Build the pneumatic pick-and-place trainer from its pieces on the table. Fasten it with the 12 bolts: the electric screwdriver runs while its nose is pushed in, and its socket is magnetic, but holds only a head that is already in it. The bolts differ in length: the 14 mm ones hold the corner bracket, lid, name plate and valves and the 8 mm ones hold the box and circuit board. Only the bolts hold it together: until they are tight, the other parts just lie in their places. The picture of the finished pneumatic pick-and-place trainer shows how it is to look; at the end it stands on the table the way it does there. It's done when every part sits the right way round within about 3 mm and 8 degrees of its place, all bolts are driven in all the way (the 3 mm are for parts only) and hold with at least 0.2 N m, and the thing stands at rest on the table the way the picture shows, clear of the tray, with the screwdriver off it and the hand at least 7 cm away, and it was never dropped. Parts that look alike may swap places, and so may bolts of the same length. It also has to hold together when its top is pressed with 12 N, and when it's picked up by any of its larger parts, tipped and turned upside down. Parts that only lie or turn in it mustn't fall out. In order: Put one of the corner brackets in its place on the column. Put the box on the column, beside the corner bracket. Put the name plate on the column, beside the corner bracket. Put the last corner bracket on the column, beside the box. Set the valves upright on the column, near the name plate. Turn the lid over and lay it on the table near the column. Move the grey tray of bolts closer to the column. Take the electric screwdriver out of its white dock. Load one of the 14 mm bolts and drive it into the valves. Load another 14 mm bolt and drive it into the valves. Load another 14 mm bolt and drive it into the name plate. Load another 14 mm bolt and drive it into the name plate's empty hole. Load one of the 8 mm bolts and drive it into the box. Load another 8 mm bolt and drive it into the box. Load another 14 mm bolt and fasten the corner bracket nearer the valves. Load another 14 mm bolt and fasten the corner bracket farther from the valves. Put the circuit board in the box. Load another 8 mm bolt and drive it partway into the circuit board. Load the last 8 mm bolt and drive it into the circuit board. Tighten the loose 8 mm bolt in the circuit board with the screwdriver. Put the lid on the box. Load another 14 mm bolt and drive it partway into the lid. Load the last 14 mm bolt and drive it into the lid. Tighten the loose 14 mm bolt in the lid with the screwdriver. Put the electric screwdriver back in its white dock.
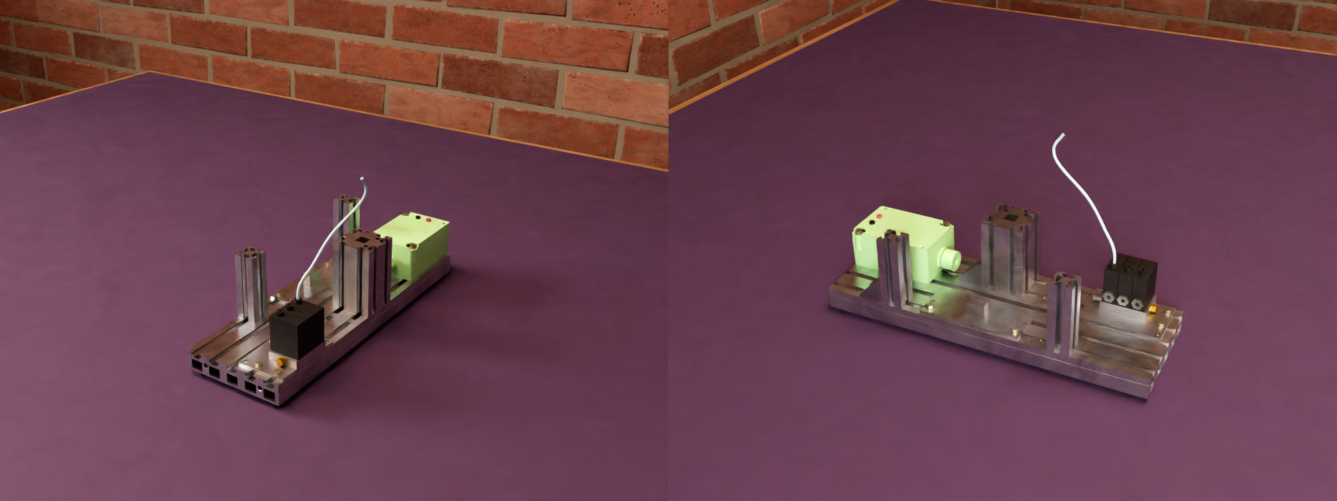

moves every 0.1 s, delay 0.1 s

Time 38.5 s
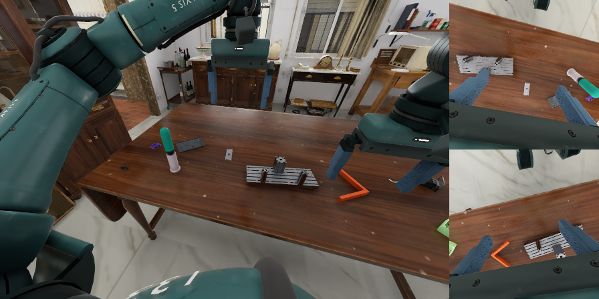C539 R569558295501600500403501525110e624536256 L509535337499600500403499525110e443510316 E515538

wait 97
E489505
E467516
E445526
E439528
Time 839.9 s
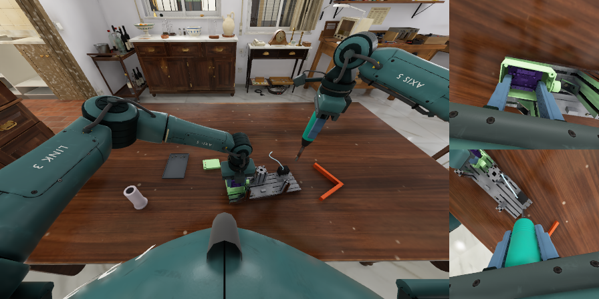C546 R568573339499600499535501594036e616536283 L511628326501600502599499514041e445542309 E500545

L500496500
L500490500
L500484500
L499480500500501500500
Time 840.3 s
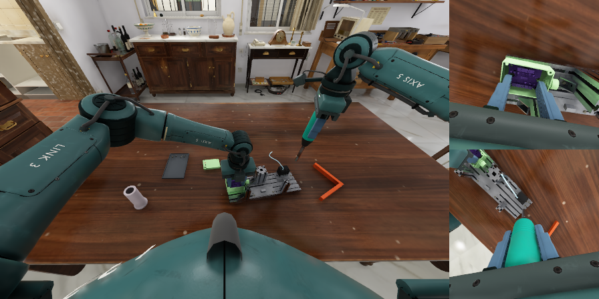C546 R568573339499600499535501594036e616536283 L511625326501600502599499514041e444540309 E500545

L497479501500504500503
L493482504501509499500
L489488507502516499494
L482494511503525499500
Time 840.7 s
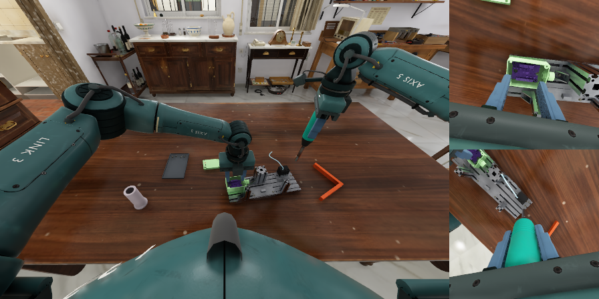C546 R568573339499600499535501594036e616536283 L509617327502600503600498501041e440536309 E500545

L477499513504532499494
L474502516505536499494
L473503516506537500494
L473503516506538500496
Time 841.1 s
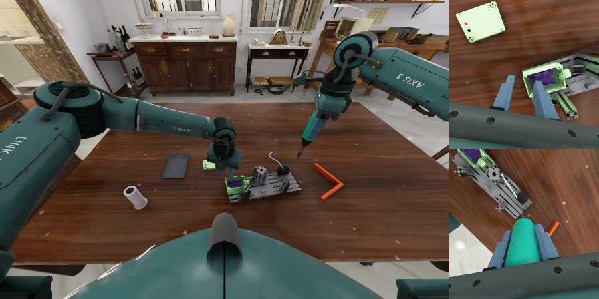C546 R568573339499600499535501594036e616536283 L498618334506599508589498454029e429536308 E500545

L473503517507538501495e476497494
Re500500500 L473503517507538502500
L473502517508537503496
L473502517508537504500
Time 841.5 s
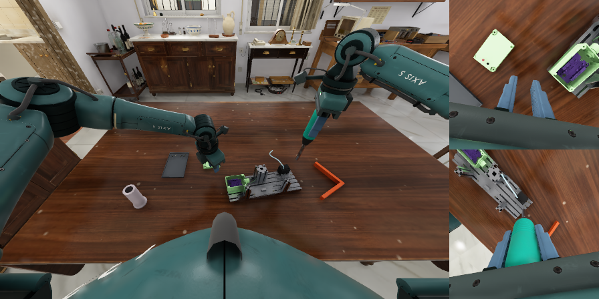C546 R568573339499600500535501594036e616536283 L487618341510598514551507414020e419533305 E500545

L473505516508538505496
L473503518509538506500
L473503517509537507495
L473503517509538507500
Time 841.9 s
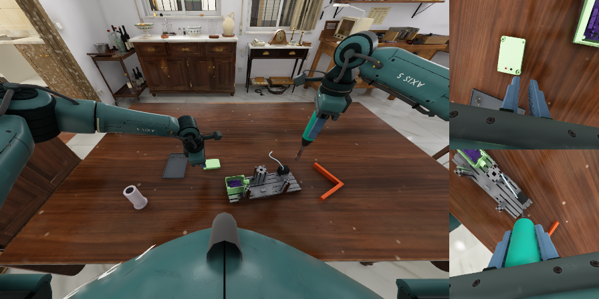C546 R568573339499600499535501594036e616536283 L476620348511597521499521402011e411534302 E500545

L472503517509538508500
L472503516509537510500
L473503516509537511500
L473503516509537511500e489497494
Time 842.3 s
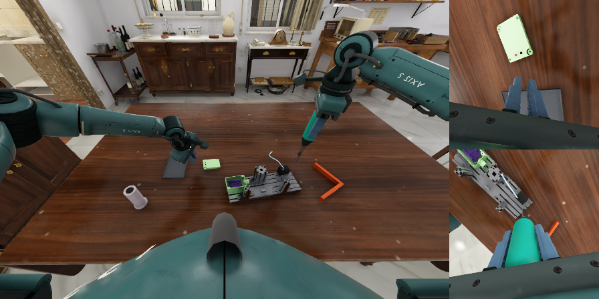C546 R568573339499600499535501594036e616536283 L464621355511596527445529421011e405534299 E500545

Re500500500 L472503516509537512503
L472503517509537513500
L472504517509537514495
L471501518509537515500e493497495
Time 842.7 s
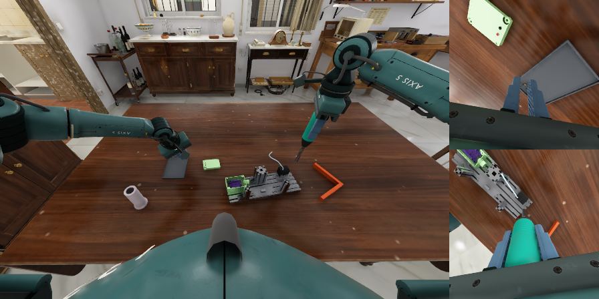C546 R568573339499600500535501594036e616536283 L453623362510594534409523465010e401535296 E500545

L473503516509534515500e492504495
L477504517508531514500
L481508515506525512500
L487511512504518509500
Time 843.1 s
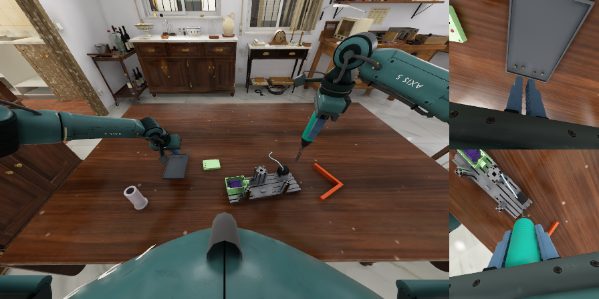C546 R568574339499600500535501594036e616536283 L444625368508592539400507505008e399537295 E500545

L493511509502511505500
L497509506
L500506503
L501502501501500500500
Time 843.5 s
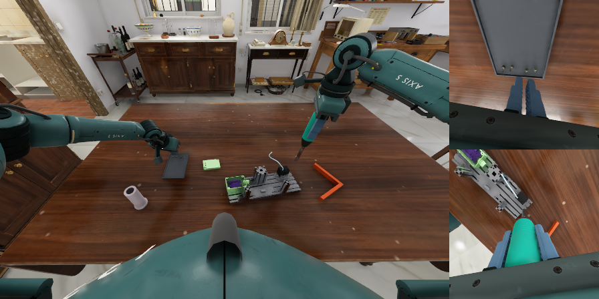C546 R568574339499600499535501594036e616537283 L441629371508591540402500519008e400540296 E500545

hold
hold
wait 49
L500501501
L499503501
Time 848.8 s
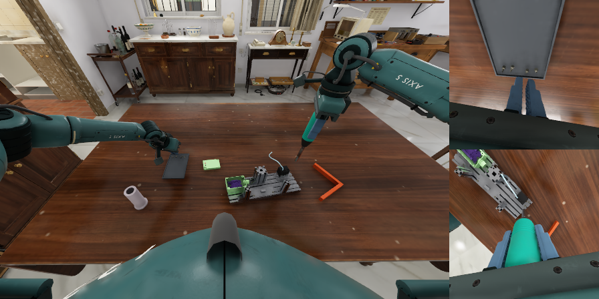C546 R568574339499600499535501594036e616537283 L441629371508591541402500519008e400540296 E500545

L500507502500499501500
L500510503
L500511504
L499509504
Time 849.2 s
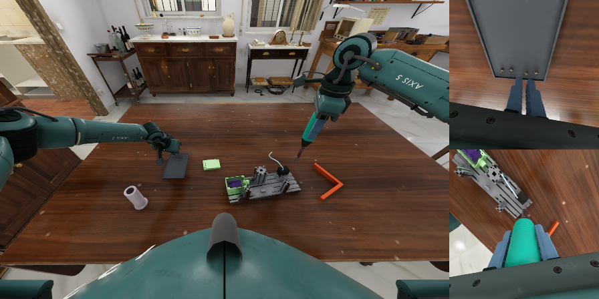C546 R568574339499600499535501594036e616537283 L441632372507591541402499518008e402542297 E500545

L500507503
L500505502
L500503501
L500502501
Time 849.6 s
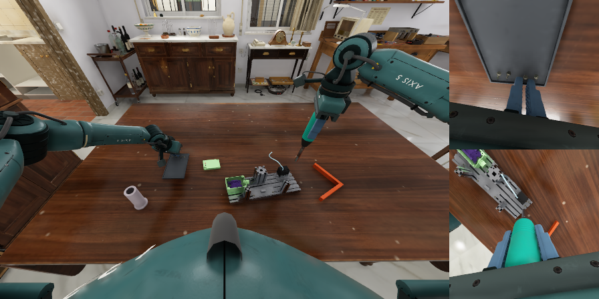C546 R568574339499600499535501594036e616537283 L441635374507591541402499518008e404544298 E500545

hold
hold
hold
L500501500500500500493
hold
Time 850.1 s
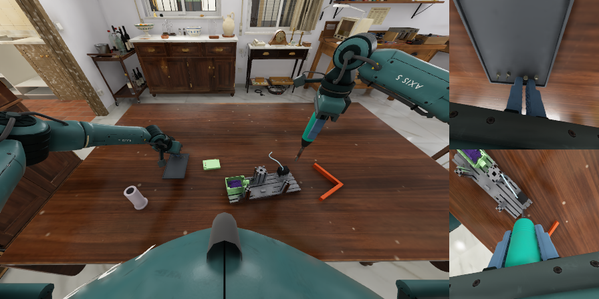C546 R568574339499600499535501594036e616537283 L441636374507591541402499518007e404544298 E500545

hold
hold
L499500500
L499498499
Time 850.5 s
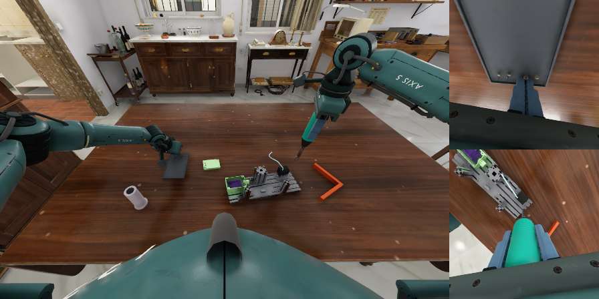C546 R568574339499600499535501594036e616537283 L441636374507591541402499518002e404544298 E500545

L499496497
L500494494
L500494491
L501496489
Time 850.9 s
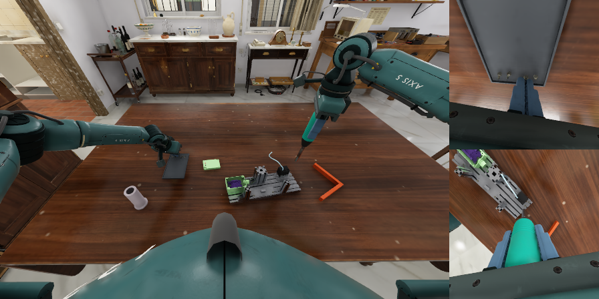C546 R568574339499600499535501594036e616537283 L441634372507591541402499518002e402542297 E500545

L501498487
L502500486e491501494
L502501488
L501504491e494506495
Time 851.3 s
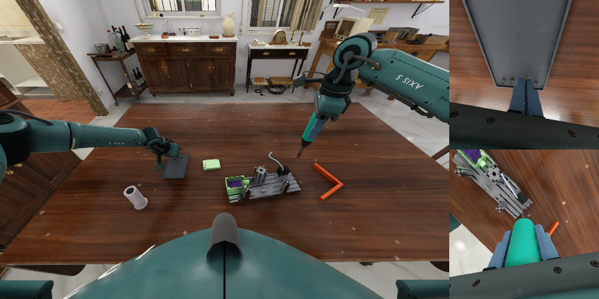C546 R568574339499600499535501594036e616536283 L442633366507591541402499518002e398542295 E500545

L501505496
L500505499
L500504501
L500502501
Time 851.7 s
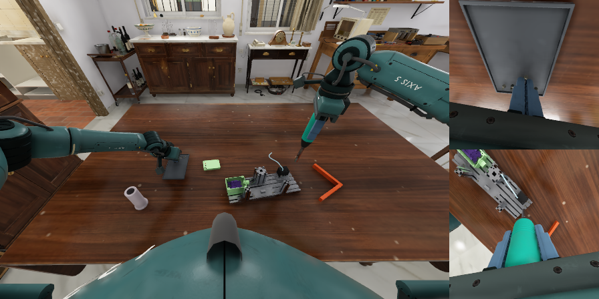C546 R568575339499600499535501594036e616537283 L442636365507591541402499518002e398545294 E500545

L500501501500500500514
L500500501500500500509
hold
hold
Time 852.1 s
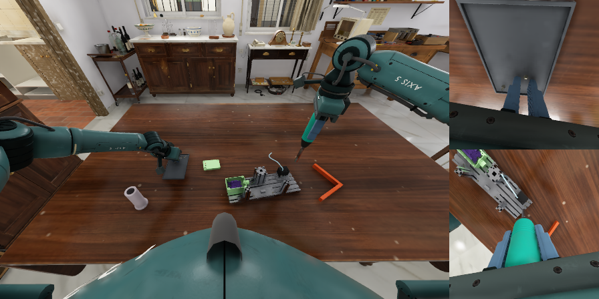C546 R568574339499600499535501594036e616537283 L442636366507591541402499518011e398545294 E500545

L500499499
L500497498
L499495498499500500500
L499493498497500500500
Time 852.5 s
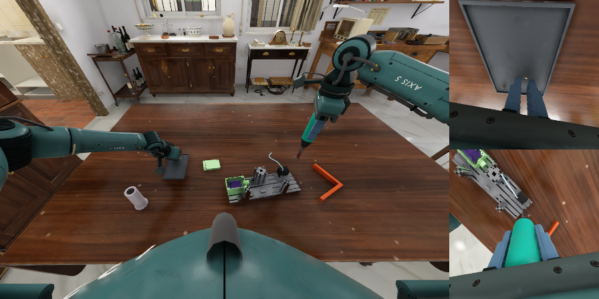C546 R568574339499600499535501594036e616537283 L442636365507591541402499518011e398544294 E500545

L499492498494499501503
L499493499489499503500
L500494501485500503496
L501496502483500503500
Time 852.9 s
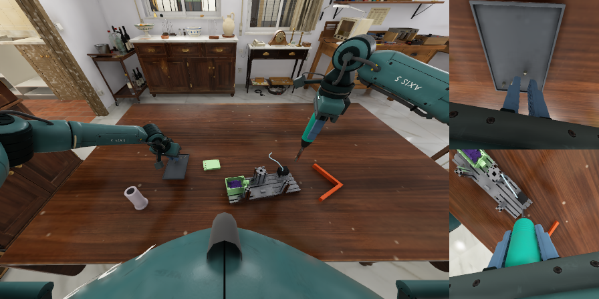C546 R568574339499600499535501594036e616537283 L441632365504596527402499518012e401542297 E500545

L501497501483500503500
L501496501484500503500
L500496500487500503500
L500498500490500502500
